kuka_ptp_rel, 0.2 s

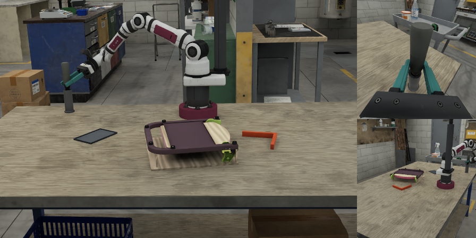R joints 117 61 72 66 69 34, -80 -609 136, 61 -68 -41, -74 -67 0, 34. Camera 2108 45 635, -95 -6 -29, -5 100 -3

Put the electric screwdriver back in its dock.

PTP_REL {A1 -0.01, A2 0.17, A3 -0.02, A4 0.10, A5 -0.02, A6 -0.16}
GRIP(0.0)
